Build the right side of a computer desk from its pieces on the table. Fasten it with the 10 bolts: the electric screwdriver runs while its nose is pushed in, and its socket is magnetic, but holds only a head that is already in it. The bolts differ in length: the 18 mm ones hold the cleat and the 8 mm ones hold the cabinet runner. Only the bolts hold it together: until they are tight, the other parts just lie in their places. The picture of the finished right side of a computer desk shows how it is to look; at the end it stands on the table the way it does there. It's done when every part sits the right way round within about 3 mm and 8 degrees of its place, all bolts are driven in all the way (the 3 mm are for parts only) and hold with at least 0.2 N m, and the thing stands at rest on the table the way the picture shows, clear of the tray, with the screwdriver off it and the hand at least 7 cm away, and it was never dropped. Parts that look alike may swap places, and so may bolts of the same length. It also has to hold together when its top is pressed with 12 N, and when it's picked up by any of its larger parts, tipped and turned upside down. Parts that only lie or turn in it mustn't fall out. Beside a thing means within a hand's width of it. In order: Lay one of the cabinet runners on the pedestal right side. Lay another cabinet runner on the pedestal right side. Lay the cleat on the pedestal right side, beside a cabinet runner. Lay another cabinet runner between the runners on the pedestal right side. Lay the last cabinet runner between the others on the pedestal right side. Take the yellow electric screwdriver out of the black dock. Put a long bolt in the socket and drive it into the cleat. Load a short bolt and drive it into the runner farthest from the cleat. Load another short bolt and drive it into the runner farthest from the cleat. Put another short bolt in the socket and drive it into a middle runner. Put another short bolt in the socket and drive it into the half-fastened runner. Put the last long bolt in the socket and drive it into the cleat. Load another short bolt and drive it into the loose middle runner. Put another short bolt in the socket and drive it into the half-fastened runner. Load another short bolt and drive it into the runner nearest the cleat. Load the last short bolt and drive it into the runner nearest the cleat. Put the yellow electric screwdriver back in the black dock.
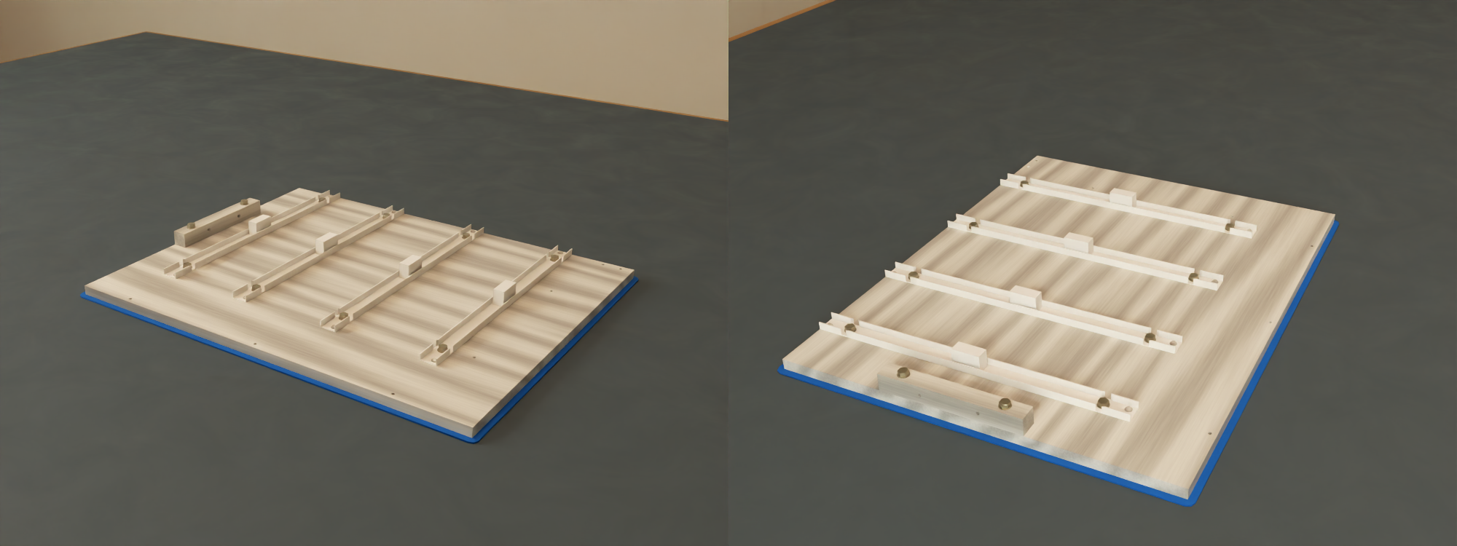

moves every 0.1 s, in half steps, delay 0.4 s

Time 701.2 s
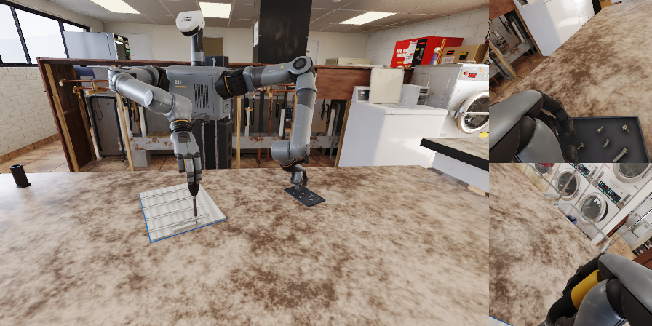C522 R463573406503600497533496406027t517527623i526570624m506570624r486542556e383510484 L562613462519597482449494414002t517466607i525441609m506456575r487460567e558498497

Ri500484496m499482493
Ri500484496m499482493
Ri500483496m499482493
Ri500483496m499482493
Ri500483495m499482492
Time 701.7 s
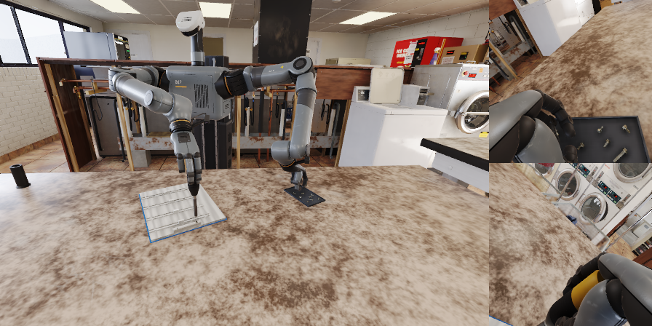C522 R463573406503600497533496406027t517527623i526570624m506570624r486542556e383510484 L562613462519597482449494414002t517466607i525441609m506456575r487460567e558498497

Ri500483495m499482493
Ri500483495m499482493
Ri500484495m499482493
Ri500484495m499482493
Ri500484495m499482493
Ri500484496m499482493
Ri500484496m499482493
Ri500483496m499482493
Ri500483495m499482492
Ri500483495m499482493
Ri500483495m499482493
Ri500484495m499482492
Ri500484495m499482492
Ri500484495m499482492
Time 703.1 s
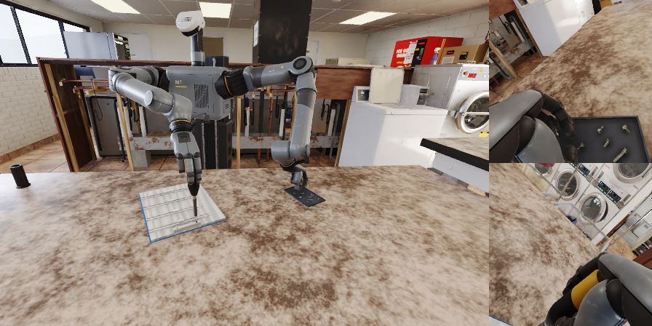C522 R463573406503600497533496406027t517527623i526570625m506570624r486542556e383510484 L562613462519597482449494414002t517466607i525441609m506456575r487460567e558498497

Ri500484495m499482493
Ri500484495m499482493
Ri500484495m499482493
Ri500484496m499482493
Ri500484496m499482493
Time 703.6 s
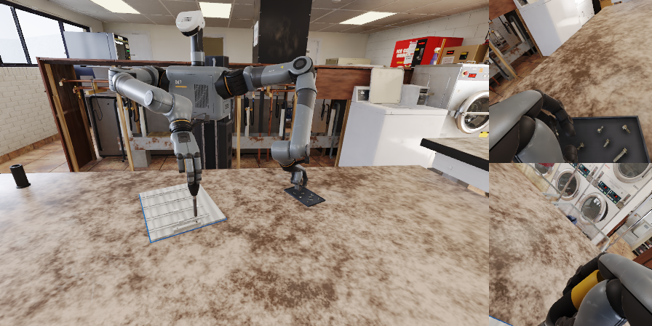C522 R463573406503600497533496406027t517527623i526570624m506570624r486542556e383510484 L562613462519597482449494414002t517466607i525441609m506456575r487460567e558498497

Ri500484496m499482493
Ri500483496m499482493
Ri500483496m499482493
Ri500483495m499482492
Ri500483495m499482493
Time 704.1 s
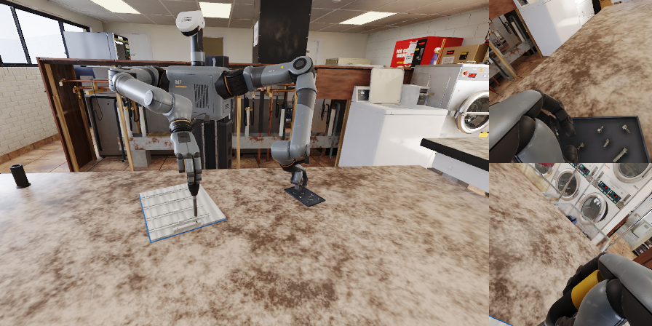C522 R463573406503600497533496406027t517527623i526570624m506570624r486542556e383510484 L562613462519597482449494414002t517466607i525441609m506456575r487460567e558498497

Ri500483495m499482493
Rt505533486i500484495m499482493
Ri500484495m499482492
Ri500483495m499482492
Ri500483496m499482493
Ri500483495m499482493
Ri500483495m499482493
Ri500483495m499482493
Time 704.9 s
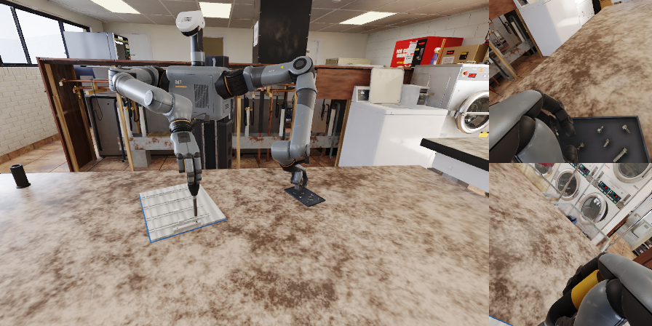C522 R463573406503600497533496406027t517527623i526570624m506570624r486542556e383510484 L562613462519597482449494414002t517466607i525441609m506456575r487460567e558498497

Ri500483495m499482493
Ri500483495m499482493
Ri500483495m499482493
Ri500483495m499482493
Ri500483495m499482493
Rt504533486i500483495m499482493
Ri500483495m499482493
Ri500483495m499482493
Ri500483495m499482493
Ri500483495m499482493
Ri500483495m499482493
Ri500483495m499482493
Ri500483495m499482493
Rt503533486i500483495m499482493
Ri500483495m499482493
Ri500483495m499482493
Ri500483495m499482493
Ri500483495m499482493
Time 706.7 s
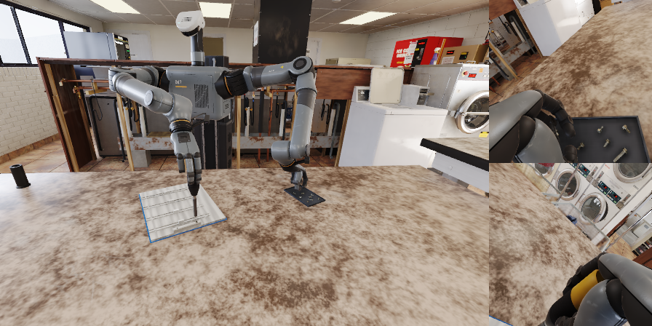C522 R463573406503600497533496406027t517527623i526570625m506570624r486542556e383510484 L562613462519597482449494414002t517466607i525441609m506456575r487460567e558498497

Ri500483495m499482493
Ri500483495m499482493
Ri500483495m499482493
Rt505533487i500483495m499482493
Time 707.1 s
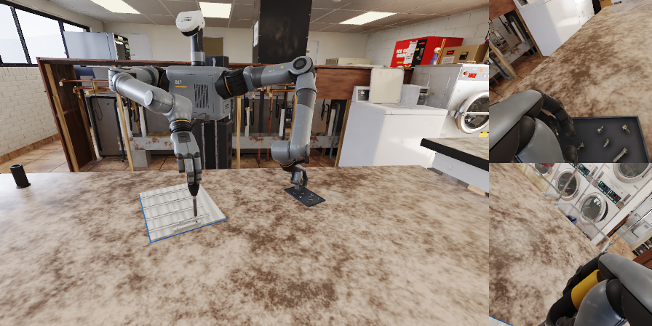C522 R463573406503600497533496406027t516527623i526570624m506570624r486542556e383510484 L562613462519597482449494414002t517466607i525441609m506456575r487460567e558498497

Ri500483495m499482493
Ri500483495m499482493
Ri500483495m499482493
Ri500483495m499482493
Ri500483495m499482493
Ri500483495m499482493
Ri500484495m499482493
Ri500484495m499482493
Ri500484495m499482493
Ri500484495m499482493
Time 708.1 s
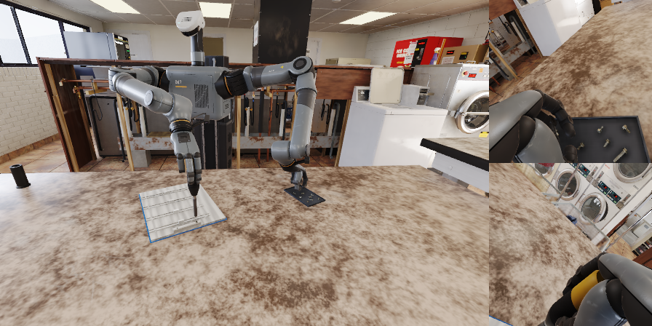C522 R463573406503600497533496406027t517527623i526570624m506570624r486542556e383510484 L562613462519597482449494414002t517466607i525441609m506456575r487460567e558498497

Ri500484495m499482493
Ri500484495m499482493
Rt504534486i500484496m499482493
Ri500484496m499482493
Ri500484495m499482493
Ri500483495m499482493
Ri500483495m499482493
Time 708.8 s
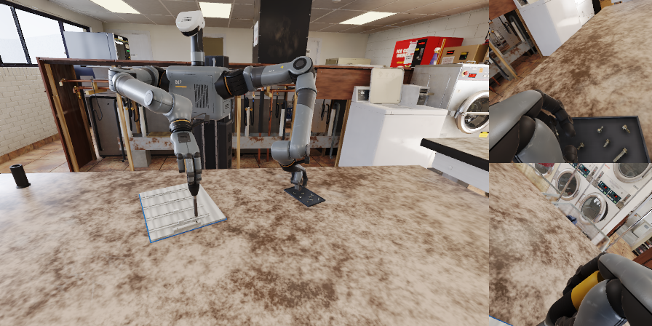C522 R463573406503600496533496406027t517527623i526570624m506570624r486542556e383510484 L562613462519597482449494414002t517466607i525441609m506456575r487460567e558498497

Ri500484496m499482493
Ri500484496m499482493
Ri500484495m499482493
Ri500483495m499482493
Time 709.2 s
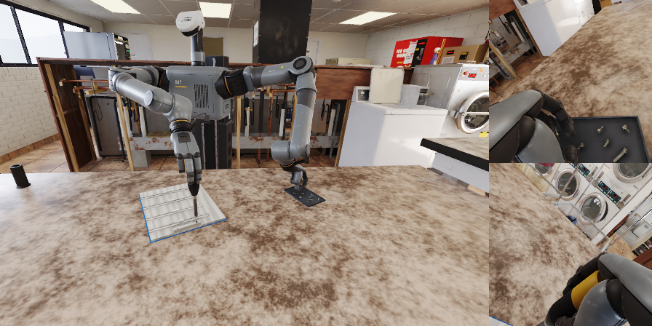C522 R463573406503600497533496406027t517527623i526570624m506570624r486542556e383510484 L562613462519597482449494414002t517466607i525441609m506456575r487460567e558498497

Ri500483495m499482493
Ri500484496m499482493
Ri500484495m499482493
Ri500484495m499482493
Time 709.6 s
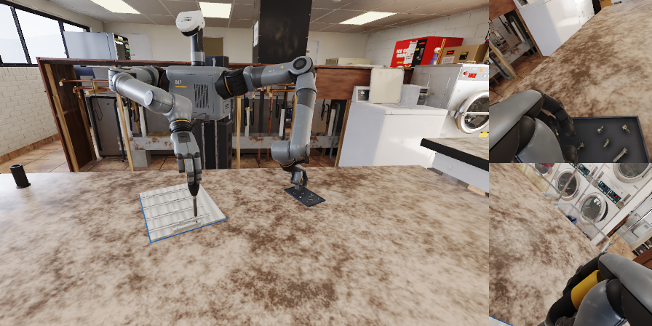C522 R463573406503600497533496406027t517527623i526570624m506570624r486542556e383510484 L562613462519597482449494414002t517466607i525441609m506456575r487460567e558498497

Ri500484495m499482493 L503504499500498500500
Ri500484496m499482493 L506516496500492500500
Ri500484496m499482493 L506522496500490500500
Ri500484496m499482493 L503520499
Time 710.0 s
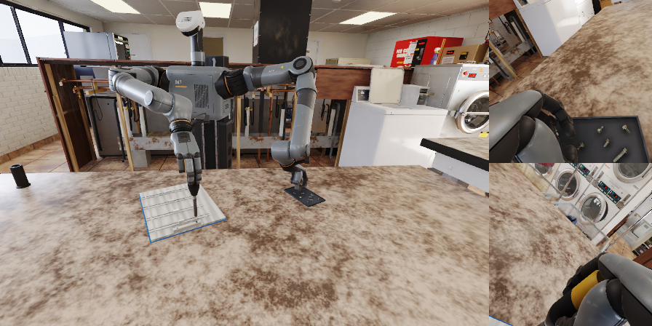C522 R463573406503600497533496406027t517527623i526570624m506570624r486542556e383510484 L562613462519597482449494414002t517466607i525441609m506456575r487460567e558498497

Ri500483495m499482493 L502510501500498500500
Ri500483495m499482493 L499504502
Ri500483495m499482493 L499500502
Ri500484495m499482492
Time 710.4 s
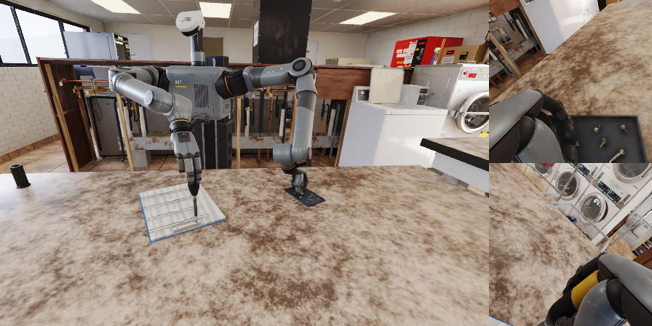C522 R463573406503600497533496406027t517527623i526570624m506570624r486542556e383510484 L563616461520597483453494412002t517466607i525441609m506456575r487460567e557500494

Ri500484495m499482492
Ri500484495m499482493
Ri500484495m499482493 L499500502
Ri500484495m499483493 L499502502
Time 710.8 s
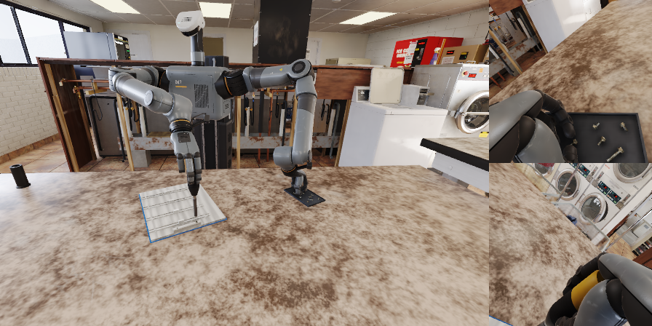C522 R463573406503600496533496406027t517527623i526570624m506570624r486542556e383510484 L563617461520597484454494412002t517466607i525441609m506456575r487460567e556500494

Ri500484496m499482493
Ri500484496m499482493 L500502500
Ri500484496m499482493 L500502500
Ri500484495m499482493 L500500500
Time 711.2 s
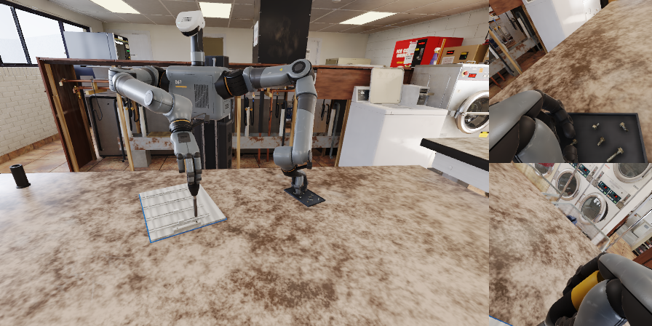C522 R463573406503600496533496406027t517527623i526570624m506570624r486542556e383510484 L563618461520597483454494412002t517466607i525441609m506456575r487460567e556501493

Ri500484495m499482493
Ri500484495m499482493
Ri500484496m499482493 Lt500500501
Ri500484496m499482493
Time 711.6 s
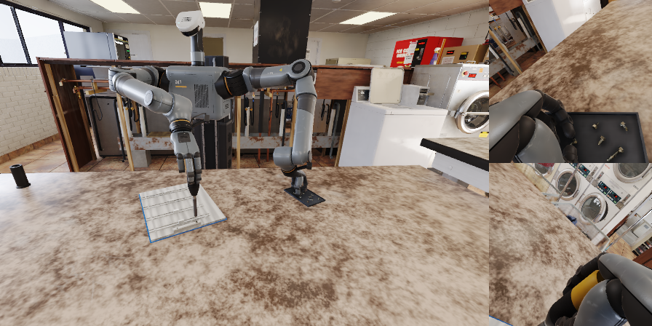C522 R462573406503600496533496406027t517527623i526570624m506570624r486542556e383510484 L563618461520597484454494412001t517466607i525441609m506456575r487460567e556501493

Ri500484496m499482493
Ri500483495m499482493
Ri500483495m499482493
Ri500484495m499482493 Lt500501501
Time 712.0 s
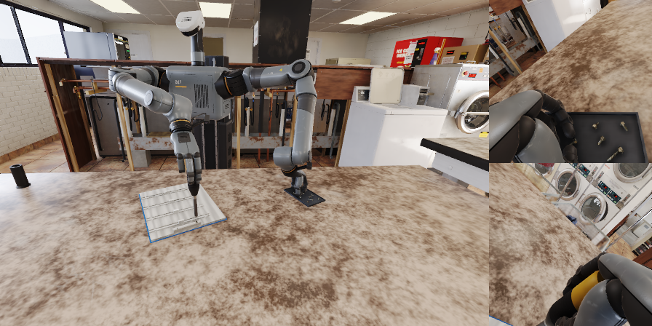C522 R463573406503600496533496406027t517527623i526570624m506570624r486542556e383510484 L563618461520597484454494412001t517466607i525441609m506456575r487460567e556501493

Ri500484495m499482492
Ri500484495m499482492
Ri500484496m499482493
Rt505534486i500484495m499482493 Lt500502500
Ri500484495m499482493
Ri500484495m499482493
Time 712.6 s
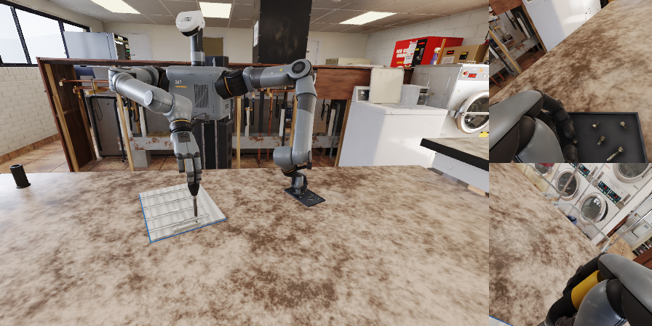C522 R463573406503600496533496406027t517527623i526570624m506570624r486542556e383510484 L563618461520597483454494412001t517466608i525441609m506456575r487460567e556501493

Ri500484496m499483493
Ri500484496m499483493 Lt500500501i500501500
Ri500484496m499483493 Lt500495500i500505500
Ri500483495m499482493
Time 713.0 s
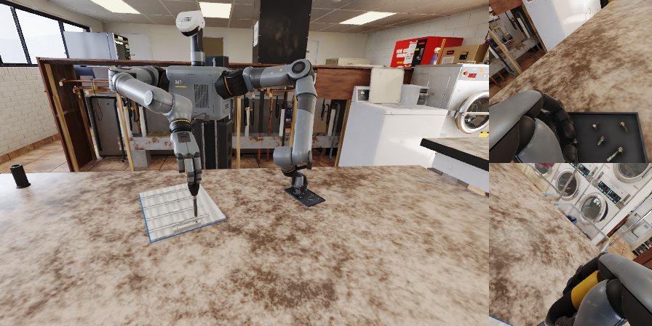C522 R463573406503600496533496406027t517527623i526570624m506570624r486542556e383510484 L563618461520597483454494412002t517467607i525441609m506456575r487460567e556501493

Ri500483495m499482493 L502502501i500505500
Ri500483495m499482493 L499498502t500497500i500505500
Rt504534486i500483495m499483493
Ri500484495m499483493 L500504500t500497500
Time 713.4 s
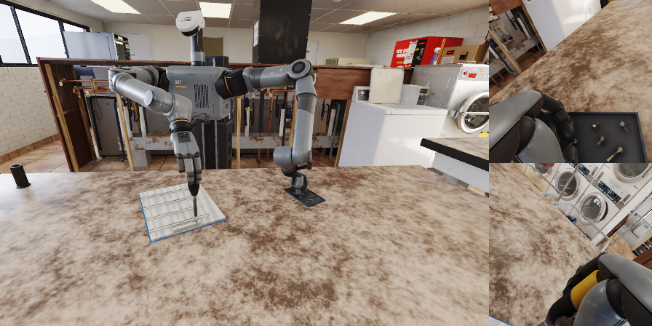C522 R463573406503600496533496406027t517527623i526570624m506570624r486542556e383510484 L563618461520597483454494412000t518465607i525444609m506456575r487460567e556501493

Ri500484495m499482493 Lt500496500
Ri500484495m499482493 Lt500499500i500502499m500500499
Ri500484496m499483493 Lm500500497r500500498
Ri500484496m499483493 Lt500500499r500500497
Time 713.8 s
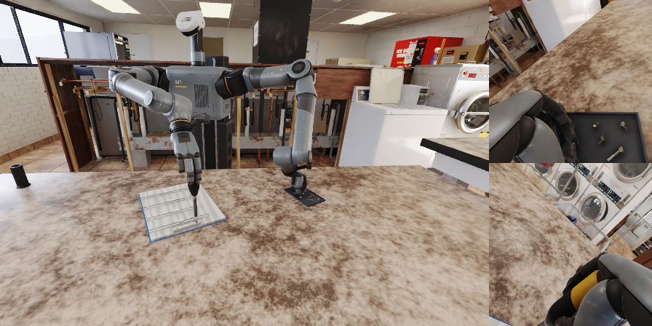C522 R463573406503600496533496406027t517527623i526570624m506570624r486542556e383510484 L563618461520597483454494412000t518462608i524449609m506456575r487460567e556501493

Ri500484496m499482493 Lm500500497
Ri500483495m499482493 Lm500500498r500500498
Ri500483495m499482493 Lm500500498
Ri500483495m499482493 Lt500499500
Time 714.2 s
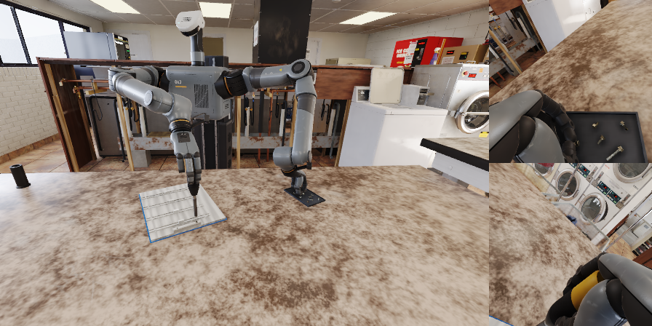C522 R462573406503600496533496406027t517527623i526570624m506570624r486542556e383510484 L563618461520597483454494412000t517461607i524449609m506456573r487460565e556501493

Ri500483495m499482493
Ri500484495m499482493
Ri500484495m499482493 Lr500499499
Rt503534486i500484495m499482493
Ri500484496m499483493
Ri500484496m499482493
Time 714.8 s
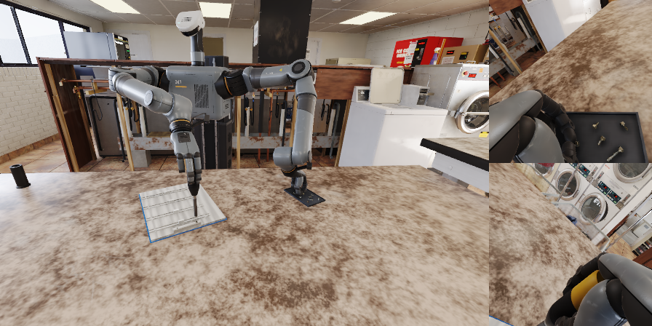C522 R463573406503600496533496406027t517527623i526570624m506570624r486542556e383510484 L563618461520597483454494412000t517462607i524449609m506456570r487460563e556501493

Ri500484496m499482493
Ri500484496m499482493
Rt505533486i500484495m499482492
Ri500484495m499482492
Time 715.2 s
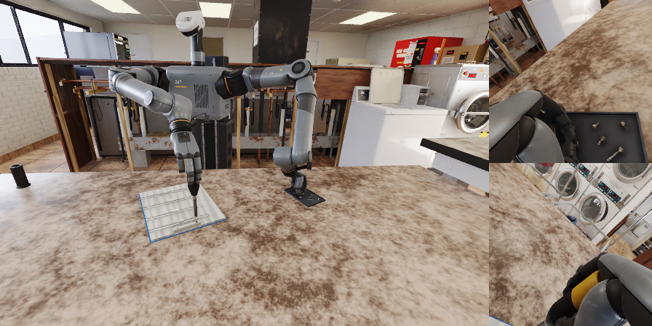C522 R463573406503600496533496406027t516527623i526570624m506570624r486542556e383510484 L563618461520597484454494412000t517462607i524449609m506456570r487459562e556501493

Ri500484495m499482492
Ri500484496m499482493
Ri500484496m499482493
Ri500484495m499482493
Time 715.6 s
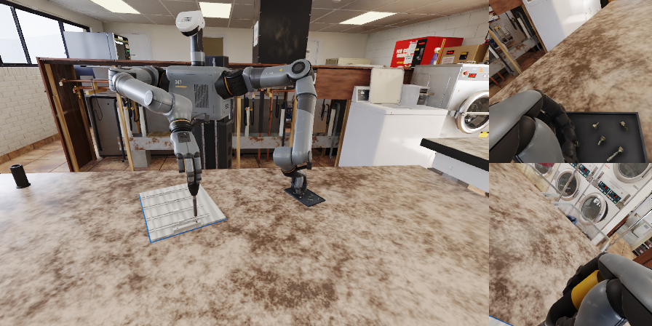C522 R462573406503600496533496406027t516527623i526570624m506570624r486542556e383510484 L563618461520597484454494412000t517462607i524449609m506456570r487459562e556501493

Ri500484495m499482493
Ri500484495m499482493
Ri500484496m499482493
Ri500484496m499482493
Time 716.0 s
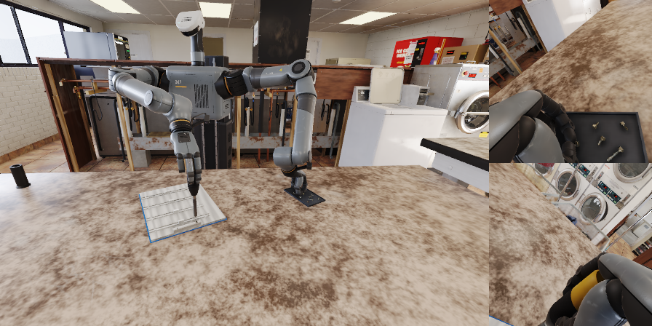C522 R462573406503600496533496406027t517527623i526570624m506570624r486542556e383510484 L563618461520597484454494412000t517462607i524449609m506456570r487459562e556501493

Ri500484496m499482493
Ri500483496m499482493
Ri500483495m499482492
Ri500483495m499482492
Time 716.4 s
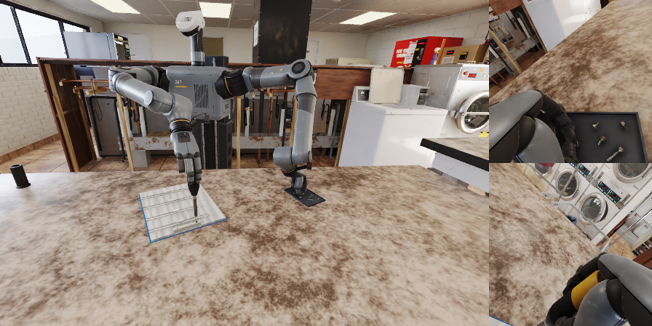C522 R462573406503600496533496406027t517527623i526570624m506570624r486542556e383510484 L563618461520597484454494412000t517462607i524449609m506456570r487459562e556501493

Ri500483495m499482493
Ri500484495m499482493
Ri500484495m499482493
Ri500484495m499482493
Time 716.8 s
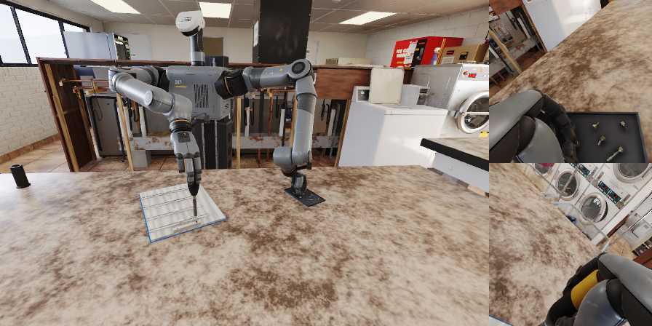C522 R462573406503600496533496406027t517527623i526570625m506570624r486542556e383510484 L563618461520597484454494412000t517462607i524449609m506456570r487459562e556501493

Ri500484496m499482493
Ri500484496m499482493
Ri500484496m499482493
Ri500483495m499482492
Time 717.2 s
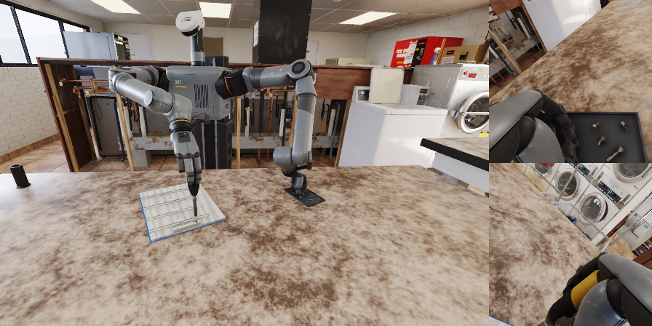C522 R462573406503600496533496406027t517527623i526570624m506570624r486542556e383510484 L563618461520597484454494412000t517462607i524449609m506456570r487459562e556501493

Ri500483495m499482492
Ri500483495m499482492
Ri500484495m499482493
Ri500484495m499482493
Ri500484495m499482493 Li500502499
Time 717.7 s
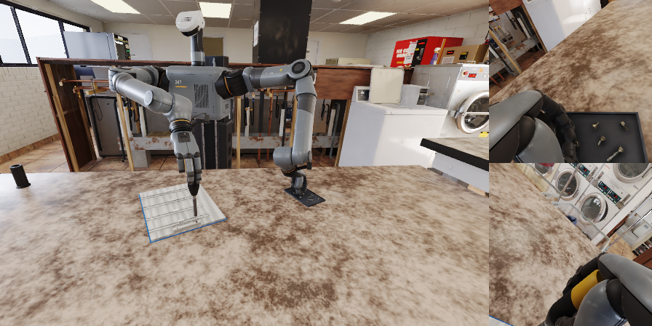C522 R462573406503600496533496406027t517527623i526570625m506570624r486542556e383510484 L563618461520597484454494412000t517462607i524449609m506456570r487459562e556501493

Ri500484496m499482493
Ri500484496m499482493
Ri500484496m499482493
Ri500483495m499482492
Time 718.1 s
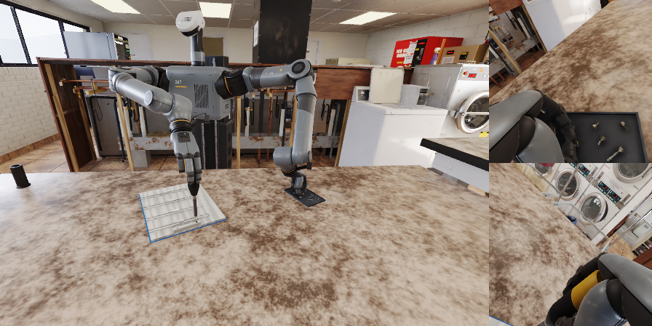C522 R462573406503600496533496406027t517527623i526570624m506570624r486542556e383510484 L563618461520597484454494412000t517462607i524449609m506456570r487459562e556501493

Ri500483495m499482492
Ri500483495m499482492
Ri500484495m499482493
Ri500484495m499482493
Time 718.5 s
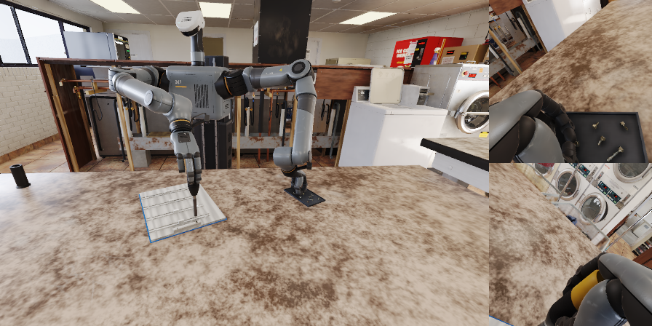C522 R462573406503600496533496406027t517527623i526570624m506570624r486542556e383510484 L563618461520597484454494412000t517462607i524449609m506456570r487459562e556501493

Ri500484495m499482493
Ri500484496m499482493
Ri500484496m499482493 L500496500
R502494505i500484496m499482493 L500482500
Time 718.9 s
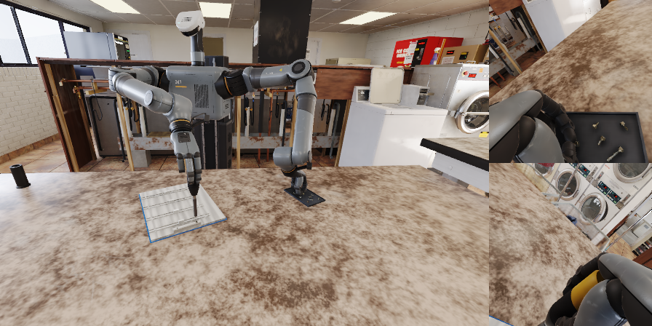C522 R462573406503600496533496406027t517527623i526570624m506570624r486542556e383510484 L563618461520597484454494412000t517462607i524449609m506456570r487459562e556501493

R503492508i500483496m499482493 L498464499495496502500
R502492510i500483495m499482492 L488446503485490504500
R502490514i500483495m499482492 L479446503473482505500
R503486517i500483495m499482493 L468466502461470508500
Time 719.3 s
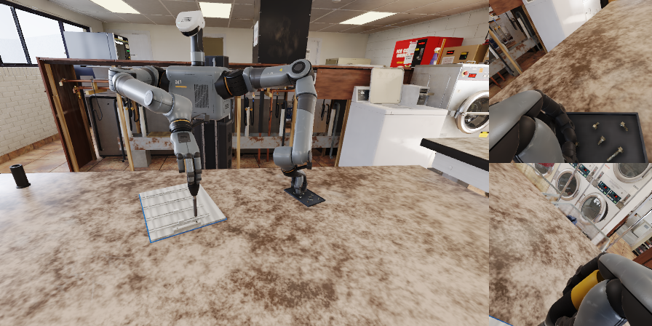C522 R463573407503600497533496406027t517527623i526570624m506570624r486542556e383510484 L563616461520597483454494412000t517462607i524450609m506456570r487459562e557500494

R501484516i500484495m499482493 L462484501454462513500
R503482517i500484495m499482493 L459492502455460516500
R503480521i500484495m499482493 L457494501458458517500
R504480524i500484496m499482493 L455494501462456519500
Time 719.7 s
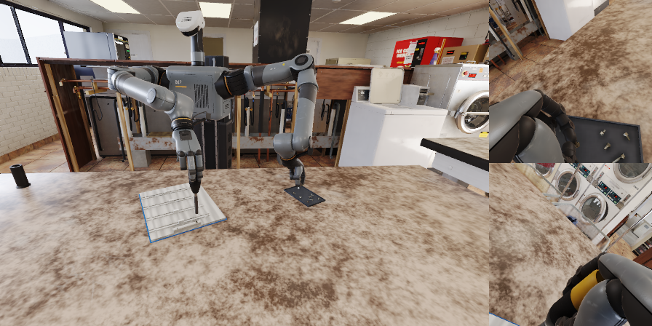C522 R463571409503600496533496406027t517527623i526570625m506570624r486542556e382508484 L559606461519592467467475409000t517462607i524450609m506456570r487459562e561494507

R505480527i500484496m499482493 L453494501465452521500
R508480529i500484496m499482493 L451494501469450523500
R508480529i500483495m499482492 L450494498474450525500
R508478530i500483495m499482492 L446494496482448529500e502504519
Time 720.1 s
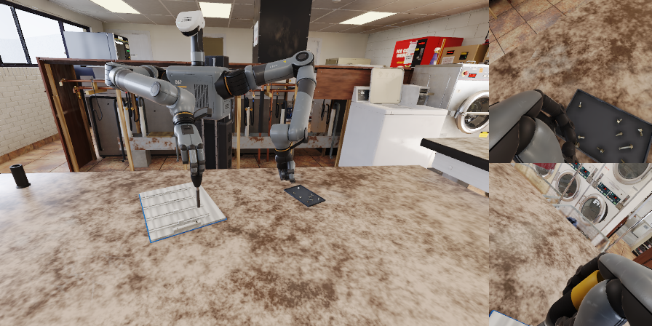C522 R464568414503600496533495406027t517527623i526570624m506570624r486542556e379505484 L550605460523580445501444417000t517462607i524450609m506456570r487459562e562491517

R508476530i500483495m499482492 L444492495487446531500
R506476529i500484495m499482493 L444490495496448531500
R504478529i500484495m499482493 L444488495505448531500
R504480529i500484495m499482493 L443488490511448532500
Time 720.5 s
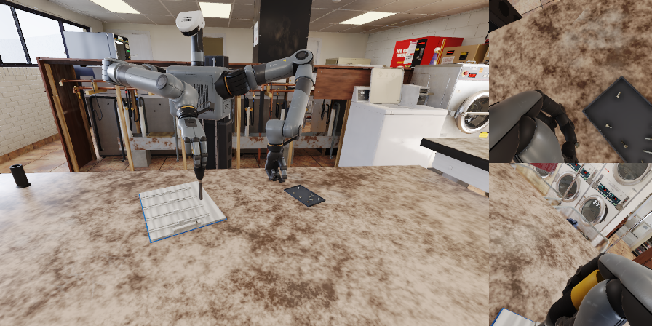C522 R466564420503600496533495406027t517527623i526570624m506570624r486542556e377502485 L538603459532574441542433439000t517462607i524450609m506456570r487459562e563491522

R507480528i500484496m499482493 L443488485520450532500
R508478529i500484496m499482493 L444488488527454531500
R508478529i500484496m499482493 L445490489533456529500
R507480526499500502500i500483496m499482493 L446490487536458526500
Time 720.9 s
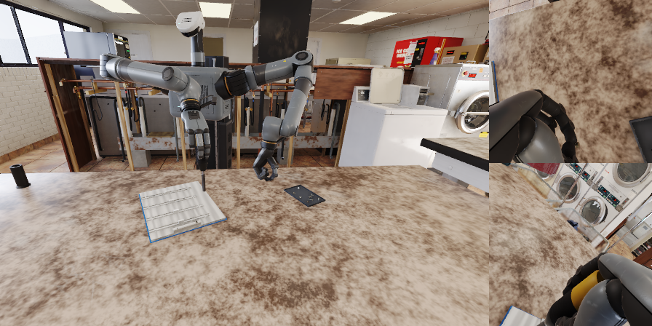C522 R467559426503600496533495406027t517527623i526570624m506570624r486542556e376498485 L526601458535583457577448463000t517462607i524450609m506456570r487459562e563491520

R507480526i500483495m499482492 L447490485541462525500
R507480528i500483495m499482493 L451492487545464522500e480508435
R506480529i500483495m499482493 L452494490546464520500
R505480531i500484495m499482493 L452494490548466516500
